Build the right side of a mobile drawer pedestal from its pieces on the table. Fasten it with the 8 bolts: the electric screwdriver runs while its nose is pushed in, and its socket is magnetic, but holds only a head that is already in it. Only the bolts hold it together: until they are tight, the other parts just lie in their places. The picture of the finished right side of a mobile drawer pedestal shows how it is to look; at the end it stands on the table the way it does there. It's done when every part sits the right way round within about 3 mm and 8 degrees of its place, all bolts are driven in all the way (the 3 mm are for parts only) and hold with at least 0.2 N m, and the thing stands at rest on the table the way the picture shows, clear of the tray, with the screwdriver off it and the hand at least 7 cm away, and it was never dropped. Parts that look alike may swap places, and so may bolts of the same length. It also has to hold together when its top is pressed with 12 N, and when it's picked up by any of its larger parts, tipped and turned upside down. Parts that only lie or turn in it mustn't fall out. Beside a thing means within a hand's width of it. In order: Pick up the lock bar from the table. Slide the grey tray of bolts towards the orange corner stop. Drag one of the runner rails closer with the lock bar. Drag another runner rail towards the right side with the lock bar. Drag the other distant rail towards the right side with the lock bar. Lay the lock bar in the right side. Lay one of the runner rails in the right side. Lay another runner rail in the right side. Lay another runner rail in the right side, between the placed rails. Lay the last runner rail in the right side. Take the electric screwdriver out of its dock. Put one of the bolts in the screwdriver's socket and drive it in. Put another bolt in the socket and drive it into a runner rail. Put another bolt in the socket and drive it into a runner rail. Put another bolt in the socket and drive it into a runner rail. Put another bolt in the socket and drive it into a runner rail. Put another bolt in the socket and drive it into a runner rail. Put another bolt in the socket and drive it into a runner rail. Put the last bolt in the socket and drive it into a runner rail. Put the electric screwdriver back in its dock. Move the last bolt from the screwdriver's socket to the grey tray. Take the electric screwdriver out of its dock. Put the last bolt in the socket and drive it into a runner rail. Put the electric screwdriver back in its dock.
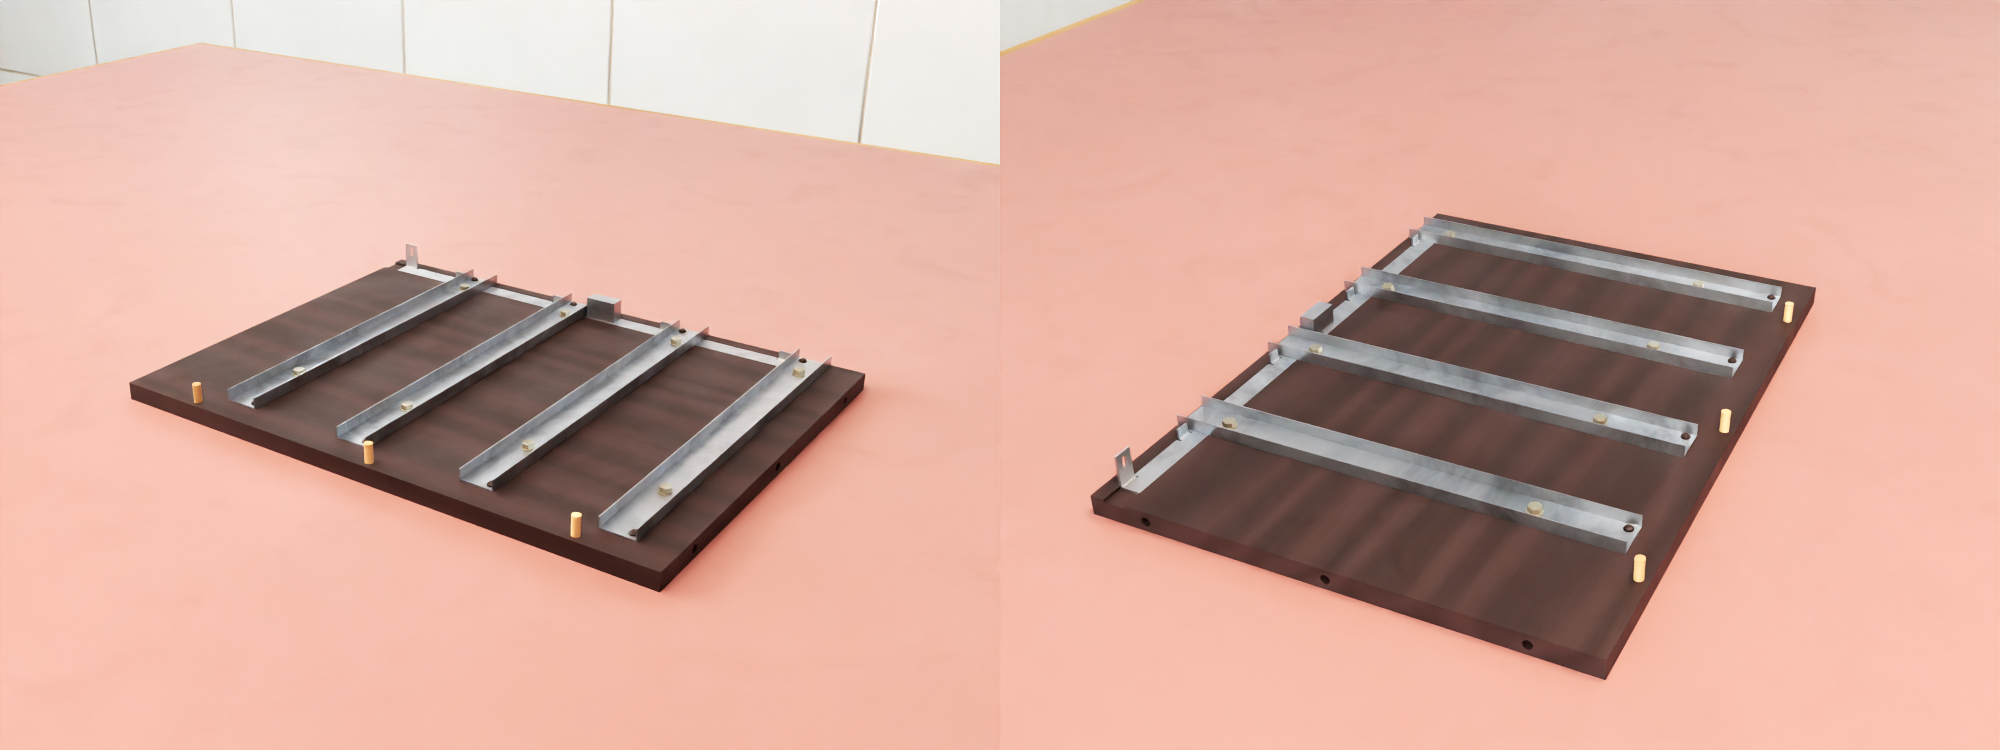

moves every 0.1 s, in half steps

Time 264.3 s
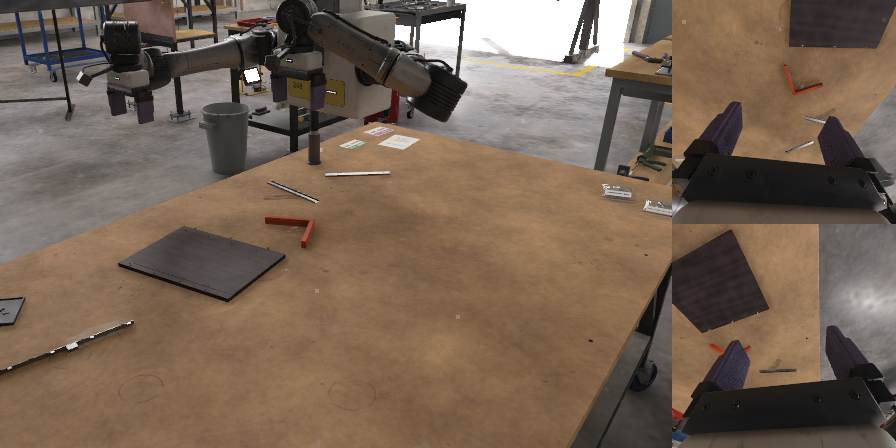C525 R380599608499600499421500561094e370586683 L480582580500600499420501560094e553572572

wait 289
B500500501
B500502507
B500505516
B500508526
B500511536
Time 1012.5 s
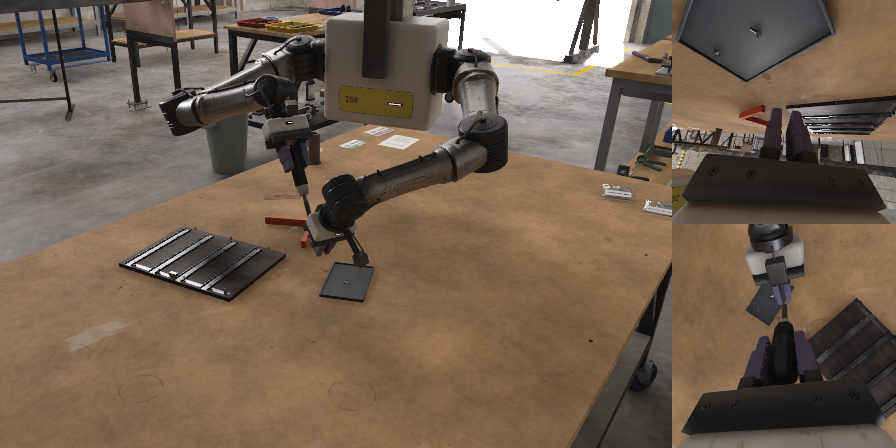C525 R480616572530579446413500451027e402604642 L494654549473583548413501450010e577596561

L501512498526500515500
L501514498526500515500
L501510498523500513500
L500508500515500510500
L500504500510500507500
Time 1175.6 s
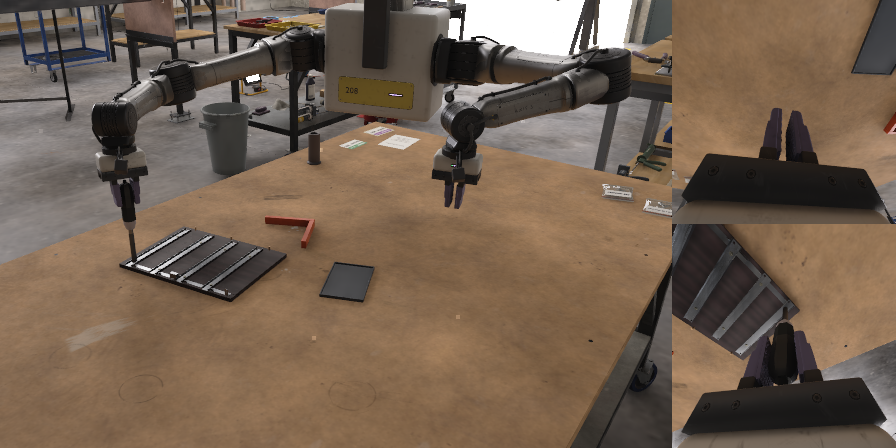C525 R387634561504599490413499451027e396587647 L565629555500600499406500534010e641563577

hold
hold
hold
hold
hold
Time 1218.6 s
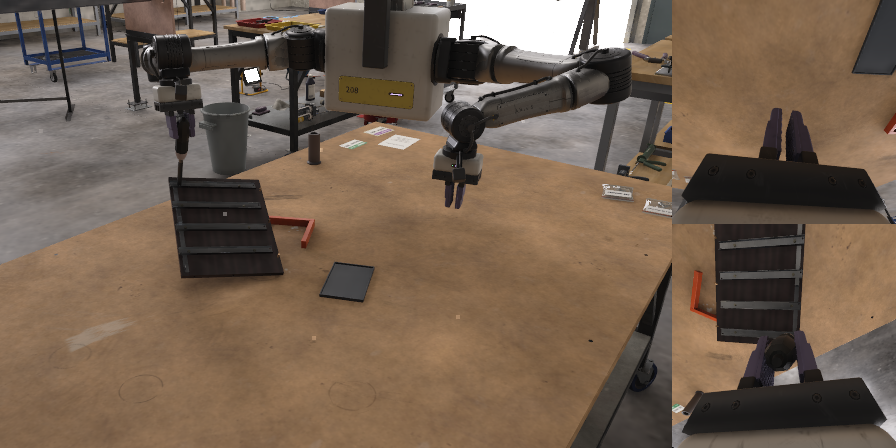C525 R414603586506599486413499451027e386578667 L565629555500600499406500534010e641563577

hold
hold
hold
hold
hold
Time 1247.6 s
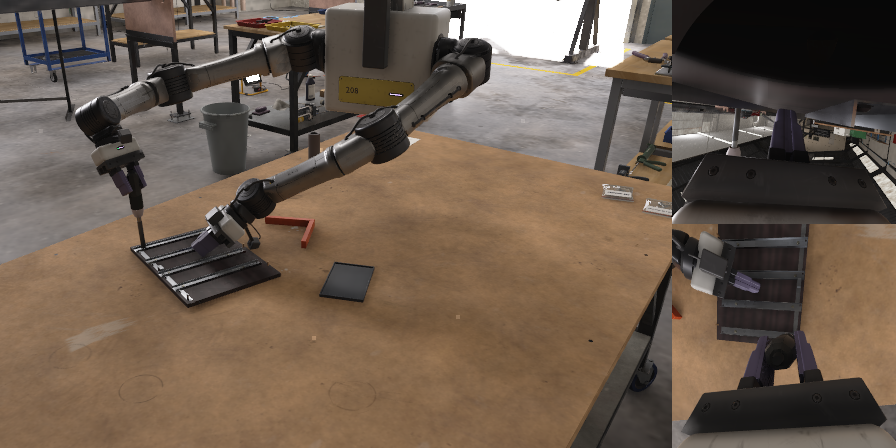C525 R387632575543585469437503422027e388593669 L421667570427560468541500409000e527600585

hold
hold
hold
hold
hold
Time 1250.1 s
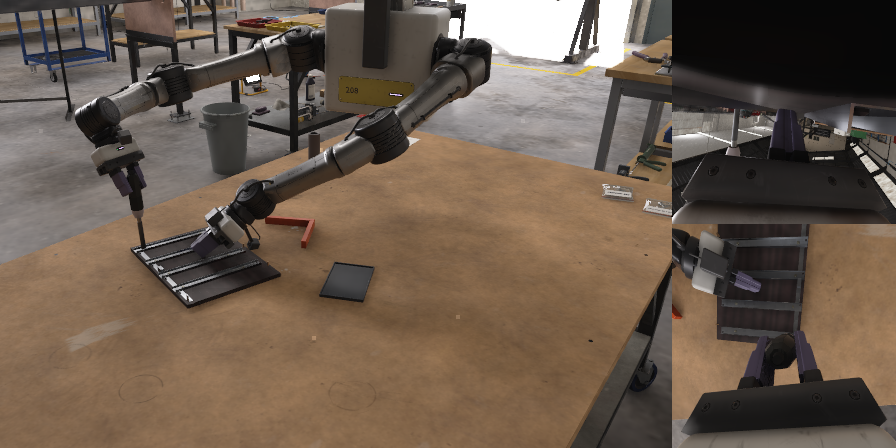C525 R387632575543585470437504422027e388593668 L420668570427560468540500408000e526600586

hold
R501490503500500500500
R504490502501500503500
R505490503500500504500
R505492503500500504500
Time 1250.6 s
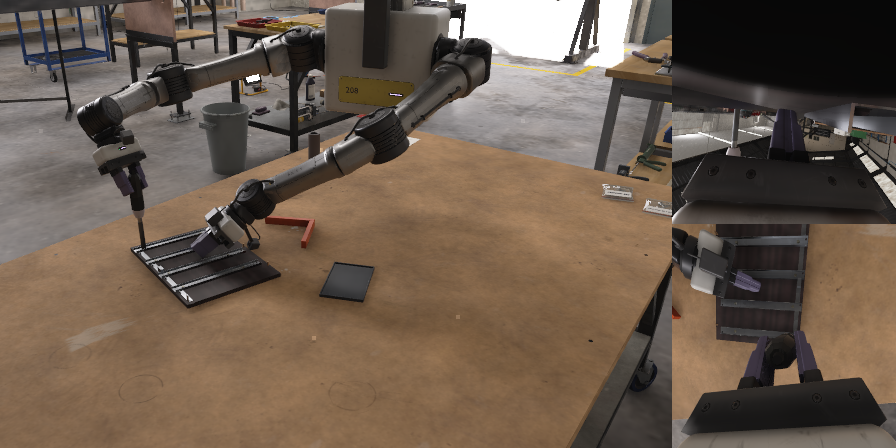C525 R388632575541586470437503422027e388593669 L420668569427560468540500408000e526600586

R505492503500500504500
R505492503500500504500
R505492503500500504500
R507492503502500505500
R508494502501498507500
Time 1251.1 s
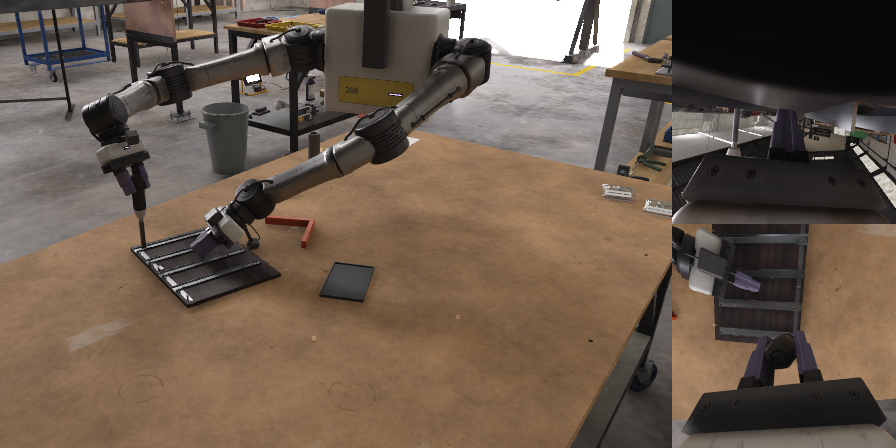C525 R389632575538588470437501423027e388592669 L420667569427560468540500408000e527600586

R508494502
R505496503500500504500
hold
hold
hold
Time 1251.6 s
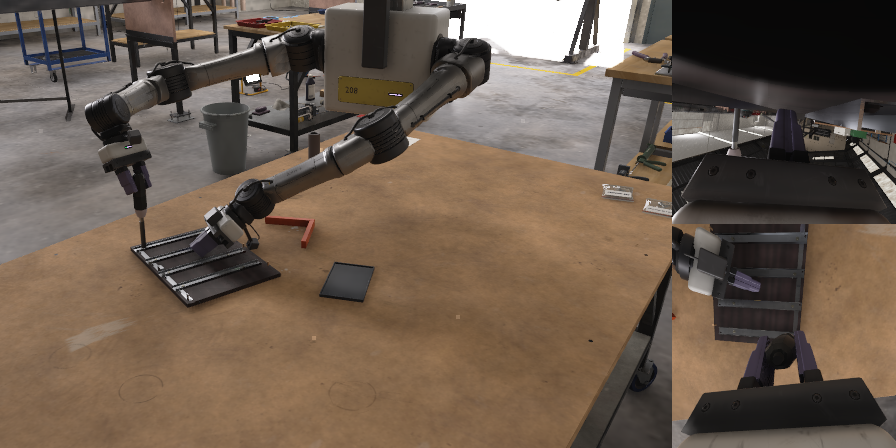C525 R390632575536588470436500423027e388592669 L420667569427560468540500408000e527600586

hold
hold
hold
hold
hold
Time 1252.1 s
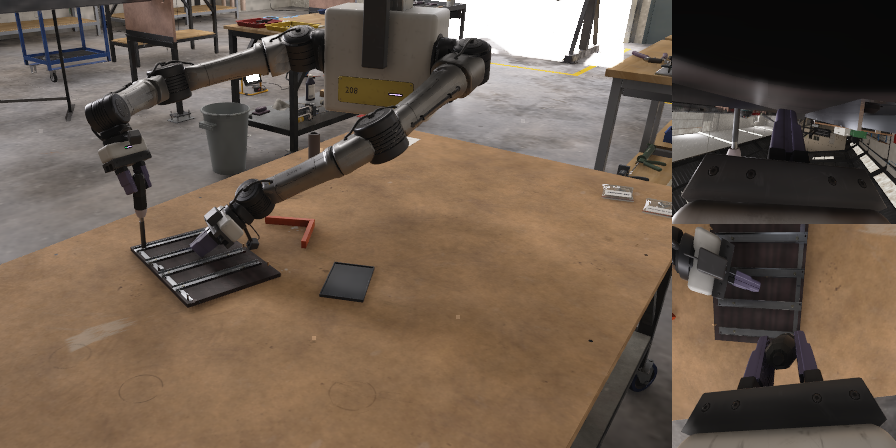C525 R390632575536588470436500423027e388592669 L420667569427560468540500408000e527600586

hold
R506496501500498504500
R509496500502498505500
R511496501501498507500
R512498499501498507500
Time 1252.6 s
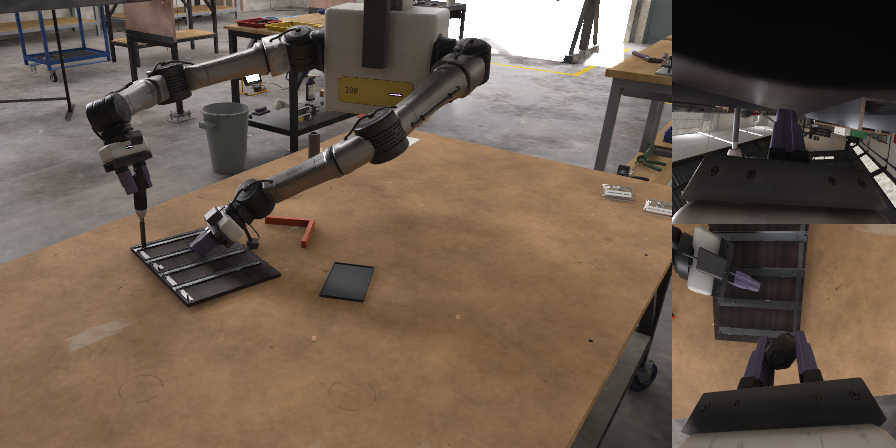C525 R390632575535589471437500423027e388592669 L420667569427560468540500408000e527600585

R513498500503498508500
R514500498502498510500
R516500499
R517500497501498507500
hold
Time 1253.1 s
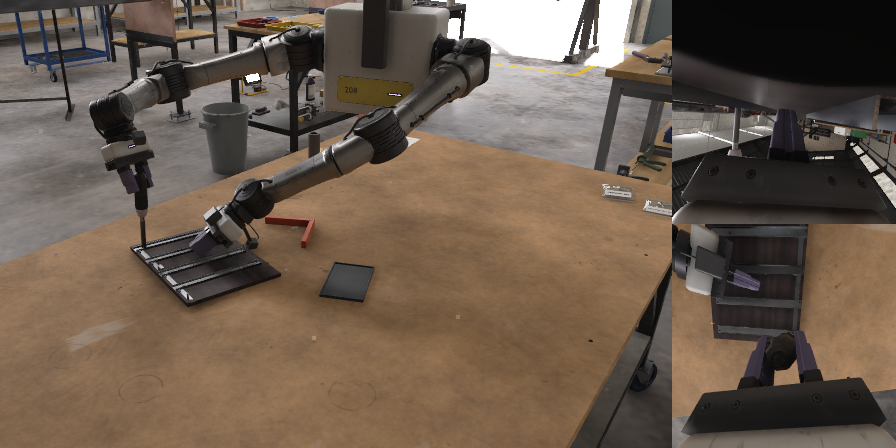C525 R391631575532591472436498423027e388592669 L419667570427560468540500408000e527600585

hold
hold
hold
hold
hold
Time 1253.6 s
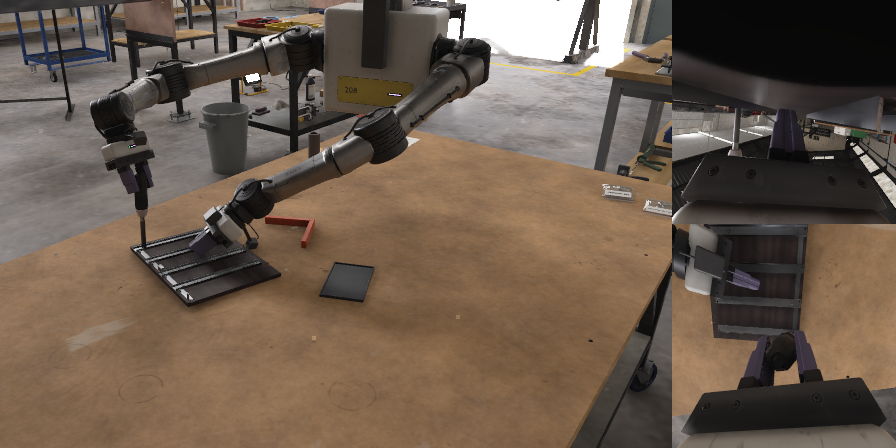C525 R391631575531591473437498423027e388591668 L419667570427560468540500408000e527600586

R515500496498498504500
hold
hold
hold
hold
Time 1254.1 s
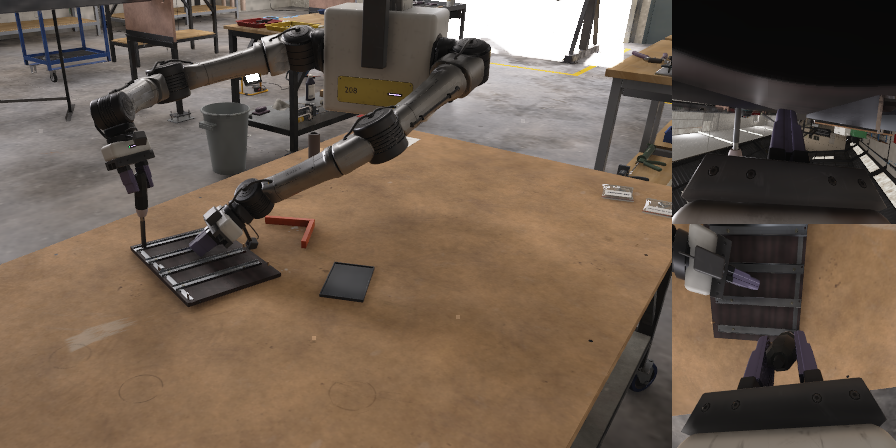C525 R391631575531591473436498423027e388591668 L419667570427560468540500408000e527600585

hold
hold
hold
hold
hold
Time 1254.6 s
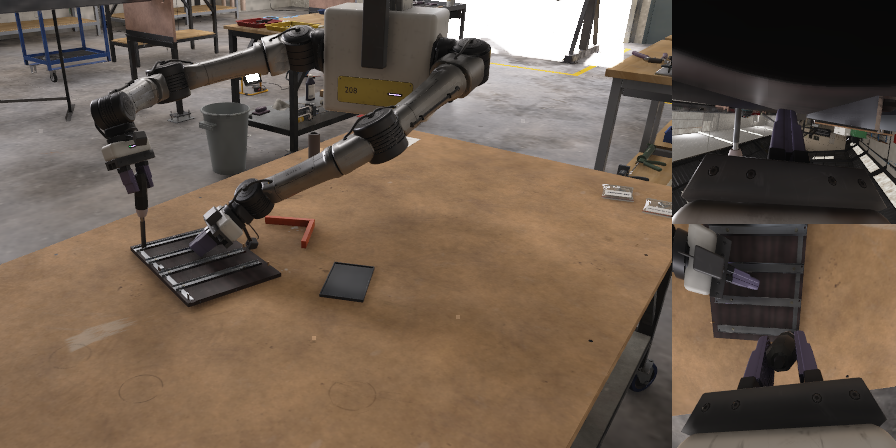C525 R391631575530591473436498423027e388591668 L419667570427560468540500408000e527600585

hold
hold
hold
hold
hold
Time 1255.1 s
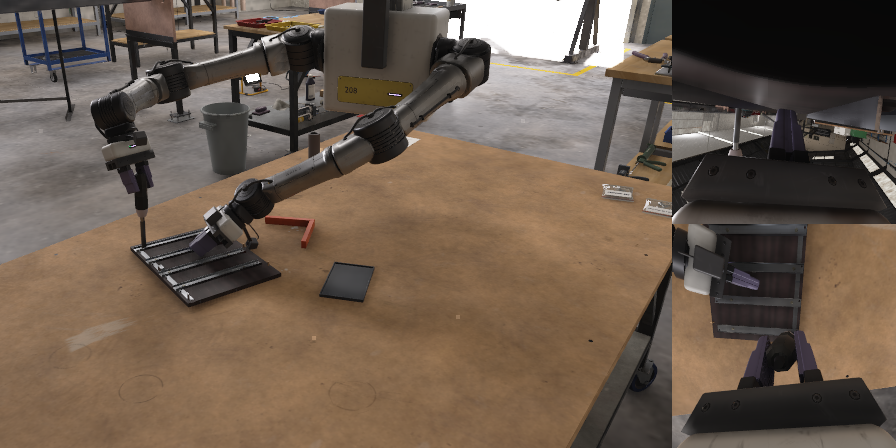C525 R391631575530591473436498423027e388591668 L420667570427560468540500409000e527600585

hold
hold
hold
hold
hold
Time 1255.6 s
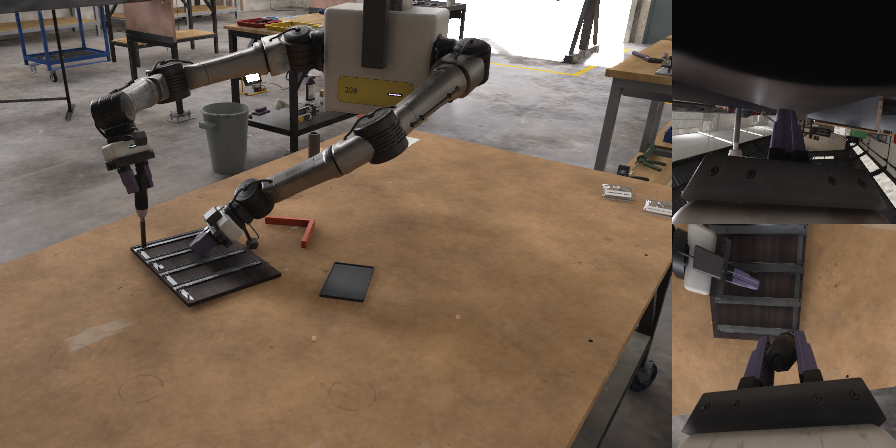C525 R391631574530591473436498423027e388591668 L420667570427560468540500409000e527600585

hold
hold
hold
hold
hold
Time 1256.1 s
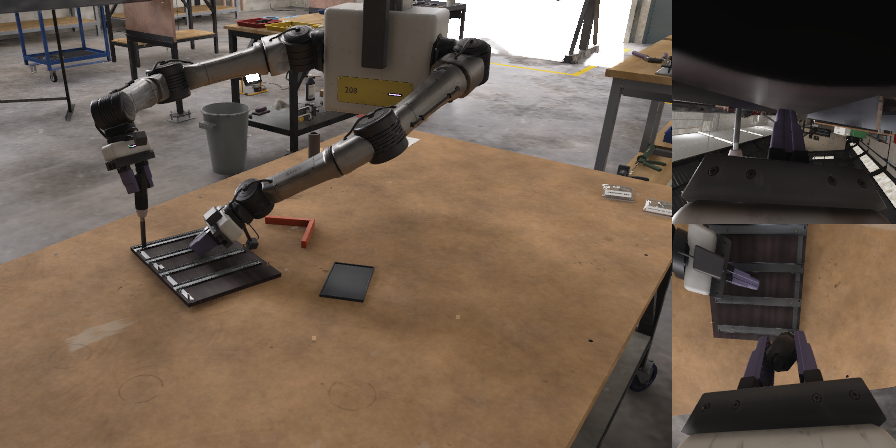C525 R391631574530591473436498423027e388591668 L420667570427560468540500408000e527600585

hold
hold
hold
hold
hold
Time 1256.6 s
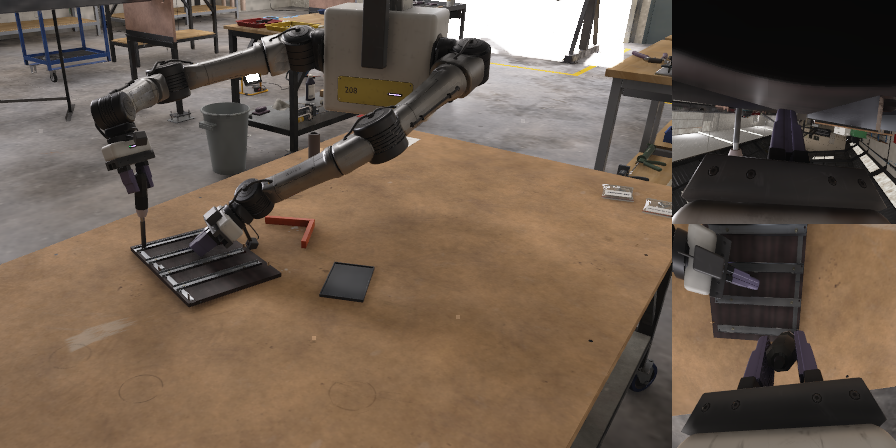C525 R391631574530591473436498423027e388591668 L420667570427560468540500409000e527600585

hold
hold
hold
hold
hold
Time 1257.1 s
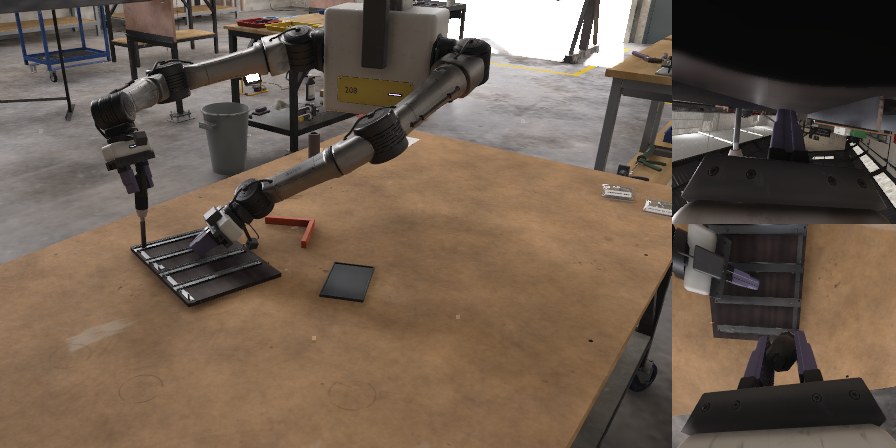C525 R391631574530591473437498423027e388591668 L420667569427560468540500409000e527600585

hold
hold
R513500500
R509500500496498498500
R506500501497498496500
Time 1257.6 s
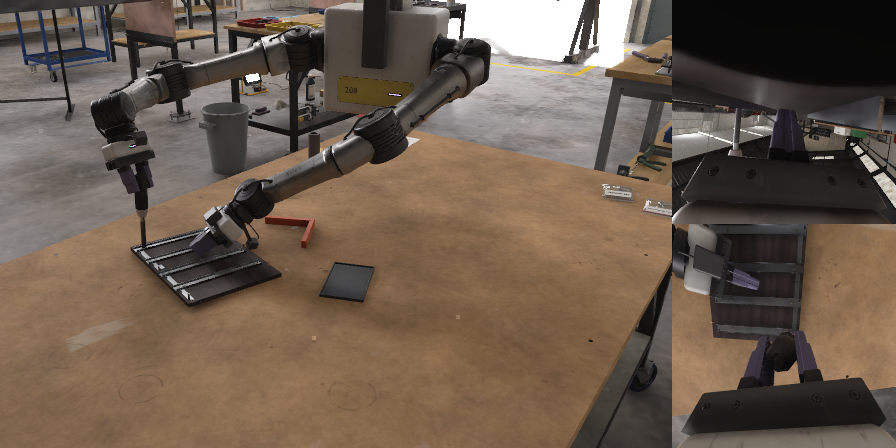C525 R391631575530591473437498423027e388591668 L420667569427560468540500408000e527600585

R504500500496498494500
R504500502496498494500
R501498503495498493500
R499498502495500491500
R496498503494500490500
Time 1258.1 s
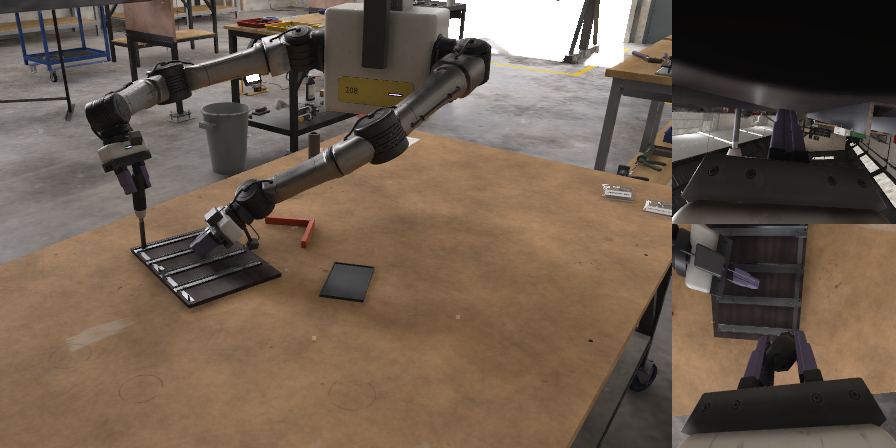C525 R390632575534590472437500422027e388592668 L420667569427560468540500408000e526601586

R496498503494500490500
R496496505494500490500
R496496503
R498496504496498494500
hold
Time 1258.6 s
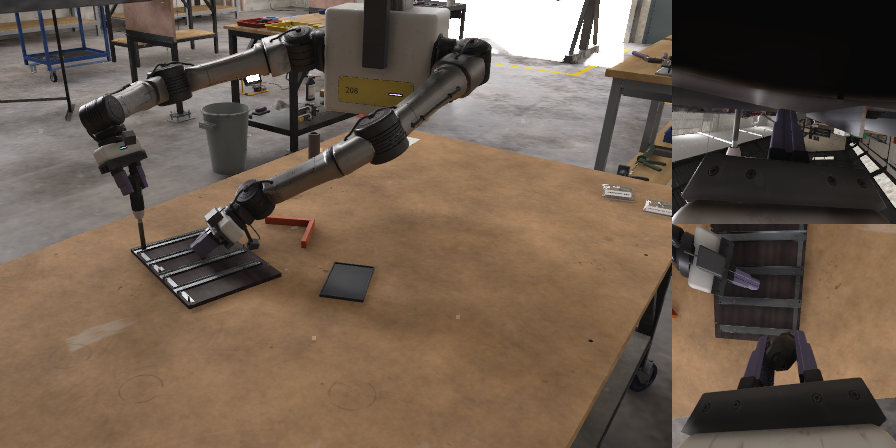C525 R388632575539587471437502422027e388593668 L420668569427560468540500408000e526601586

hold
R503496504496500498500
hold
hold
hold
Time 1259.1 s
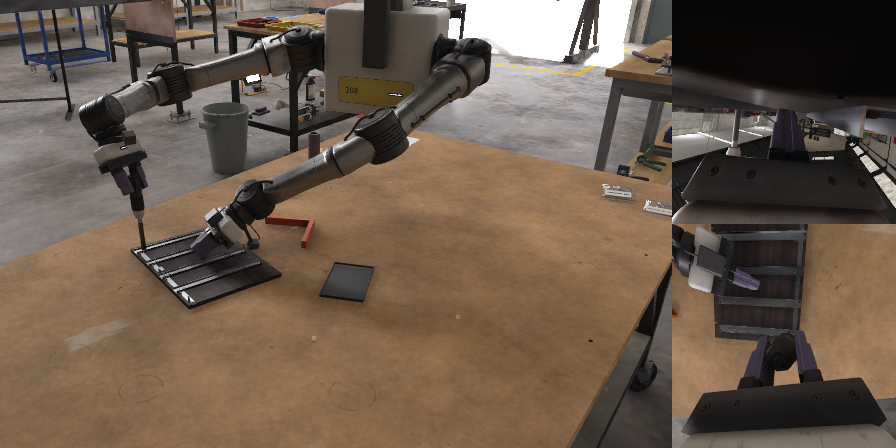C525 R388632575539587471437502422027e388593669 L420668569427560468540500408000e526601586

hold
hold
hold
hold
hold
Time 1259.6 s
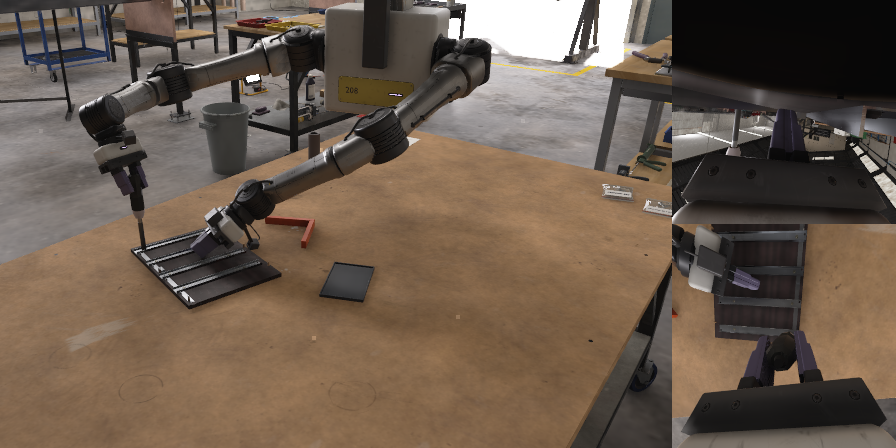C525 R388632575539587471437502422027e388593669 L420668569427560468540500408000e526601586

hold
hold
hold
hold
L505522504
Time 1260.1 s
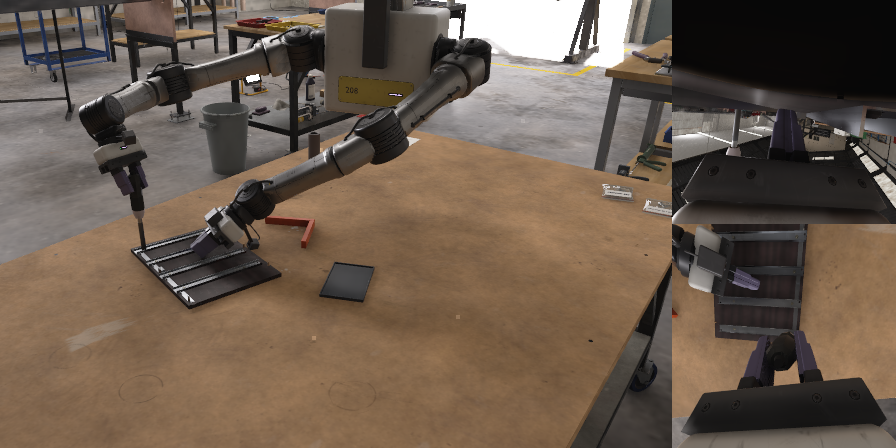C525 R388632575539587471437502422027e388593669 L420668569427560468540500408000e526601586

hold
L505524504
L505526504
hold
hold
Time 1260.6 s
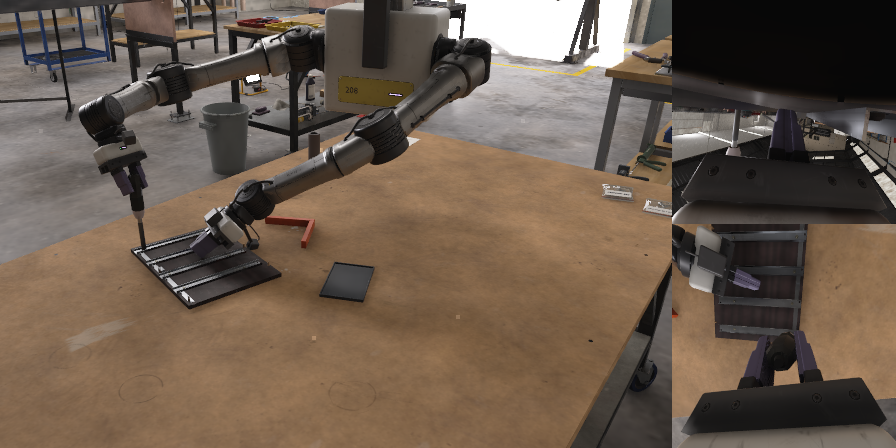C525 R388632575539587471437502422027e388593669 L420668569427560468540500408000e526601586

R503496504
hold
hold
hold
hold
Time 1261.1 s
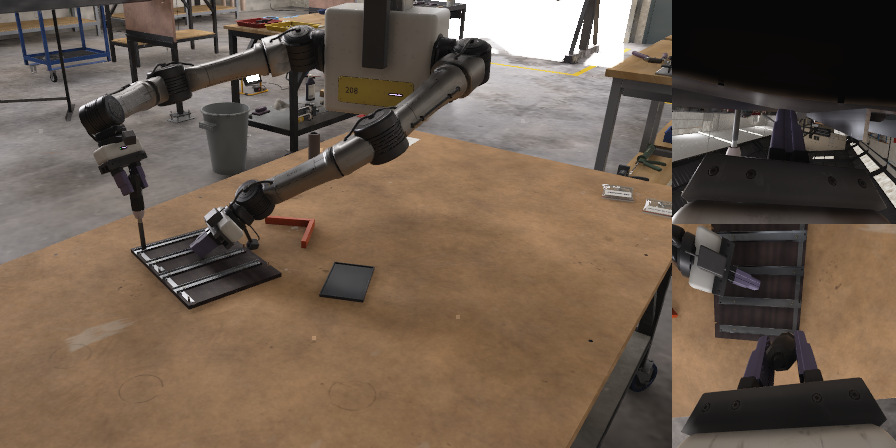C525 R388632575539587471437502422027e388593669 L420668569427560468540500408000e526601586

hold
hold
hold
hold
hold
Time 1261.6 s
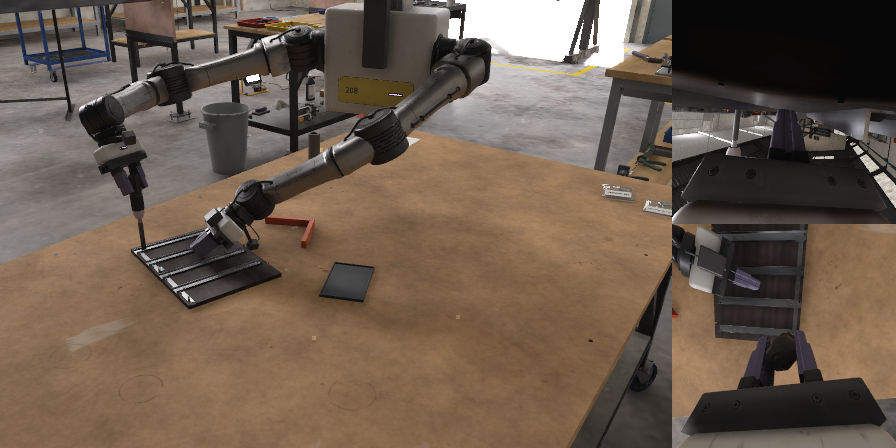C525 R388632575539587471437502422027e388593668 L420668569427560468540500408000e526601586

hold
hold
hold
hold
hold
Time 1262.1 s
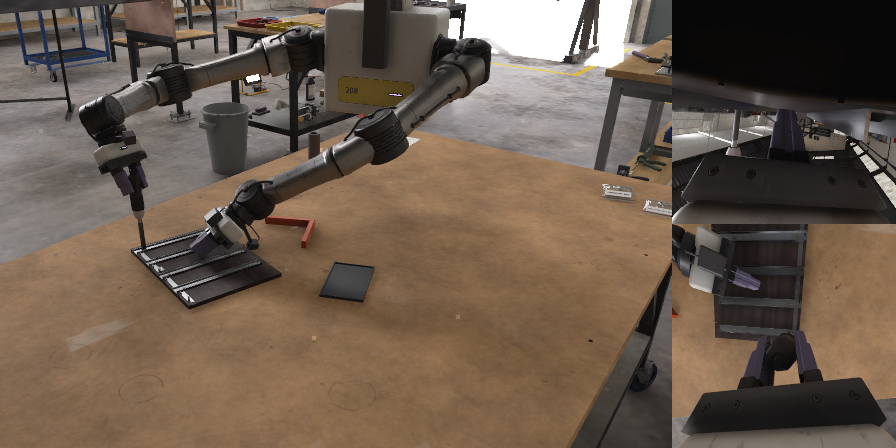C525 R388632575539587471437502422027e388593669 L420668569427560468540500408000e526601586

hold
hold
hold
hold
hold
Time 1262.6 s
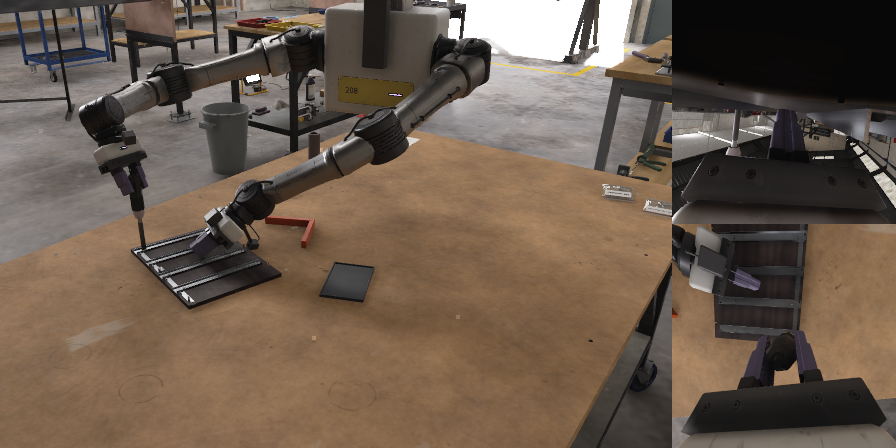C525 R388632575539587471437502422027e388593669 L420668569427560468540500408000e526601586

hold
hold
hold
hold
hold
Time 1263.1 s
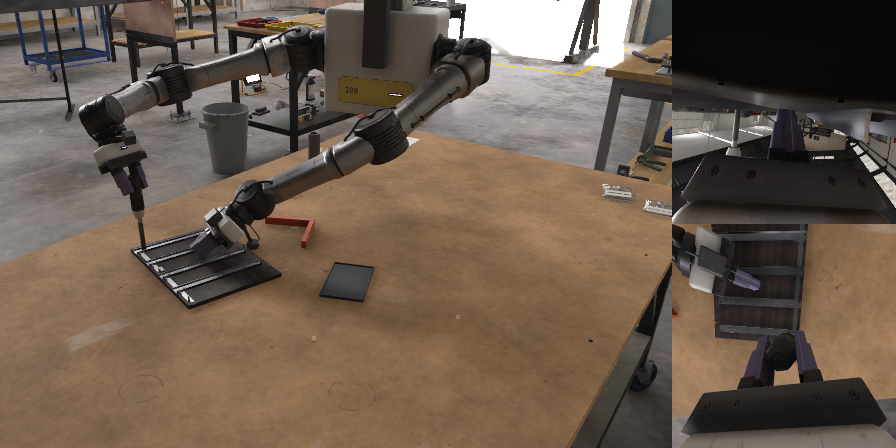C525 R388632575539587471437502422027e388593669 L420668569427560468540500408000e526601586

hold
hold
hold
hold
hold
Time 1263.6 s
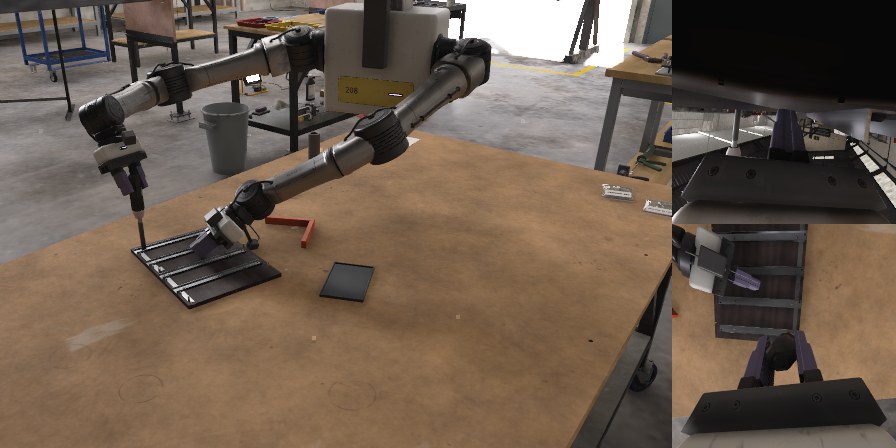C525 R388632575539587471437502422027e388593668 L420668569427560468540500408000e526601586

hold
hold
hold
hold
hold
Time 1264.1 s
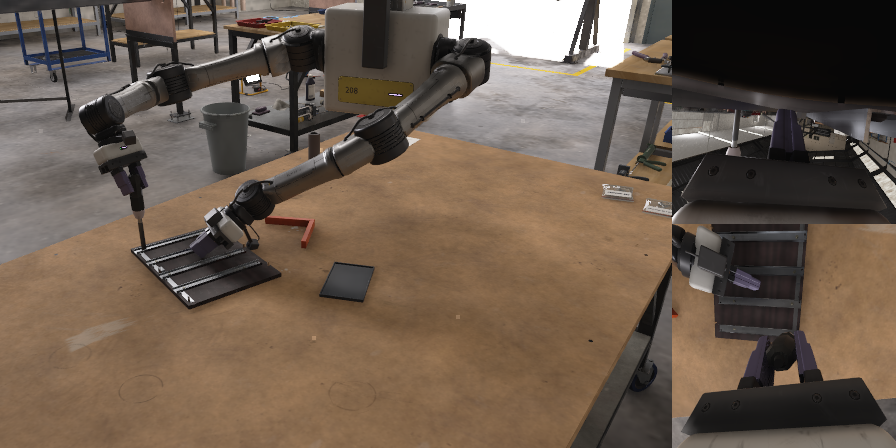C525 R388632575539587471437502422027e388593669 L420668569427560468540500408000e526601586

hold
hold
hold
hold
hold
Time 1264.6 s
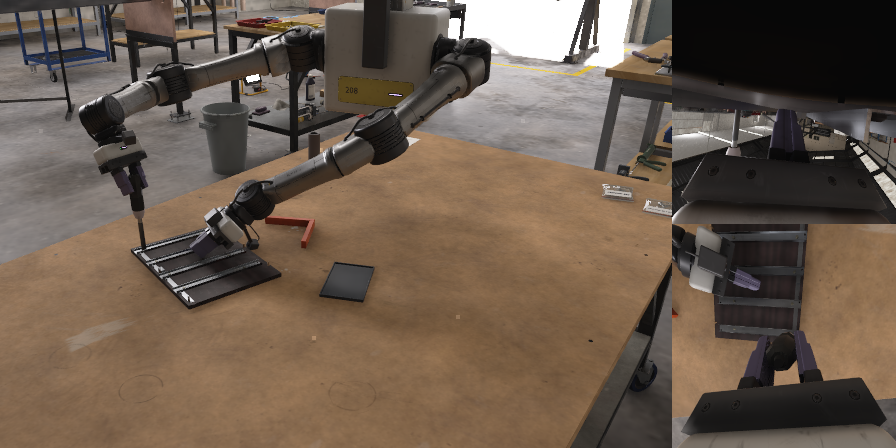C525 R388632575539587471437502422027e388593669 L420668569427560468540500408000e526601586

hold
hold
hold
hold
hold
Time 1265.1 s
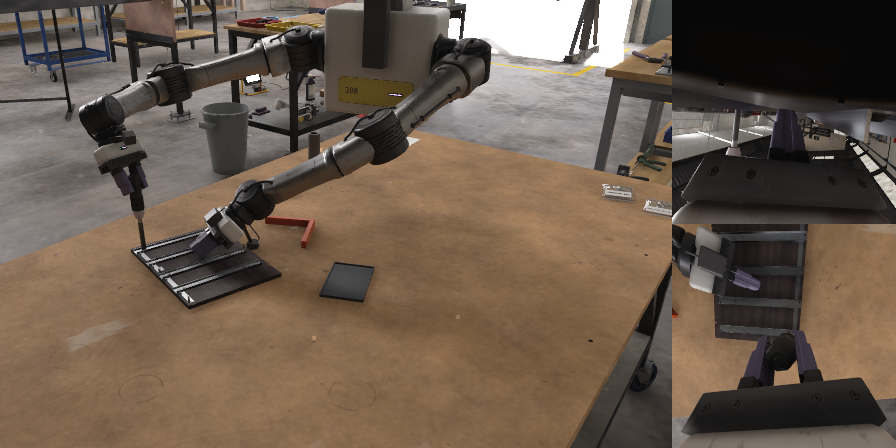C525 R388632575539587471437502422027e388593669 L420668569427560468540500408000e526601586

hold
hold
hold
hold
hold
